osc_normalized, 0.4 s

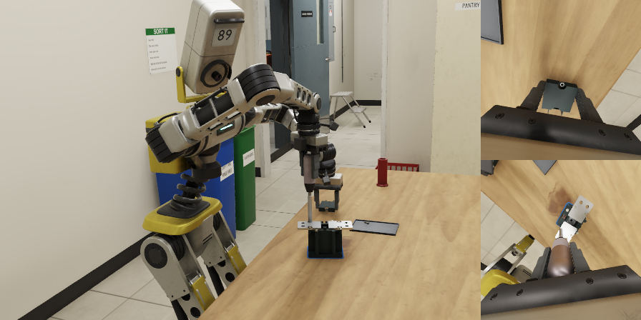R 342 76 244, 0 -1 -100, 87 -49 0, 35. L 305 386 30, -1 11 -99, -100 -7 0, 59. Base. Camera 789 -1313 667, -42 87 -25, 90 42 -6

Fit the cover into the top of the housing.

[-0.056, -0.103, 0.173, 0.000, 0.000, 0.000, 0.61, 0.084, -0.333, 0.252, -0.013, 0.000, 0.052, 0.15, 0.000, 0.000, 0.000]
